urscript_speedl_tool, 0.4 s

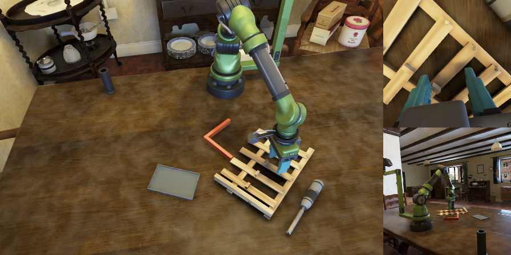R 244 695 469, 6 100 1, 21 0 -98, 52. Camera 1508, -3 74 67, 100 4 0

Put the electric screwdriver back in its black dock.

speedl(in_tool([0.022, 0.029, 0.001, -0.06, 0.08, 0.71]), a=5)
rq_move(115)
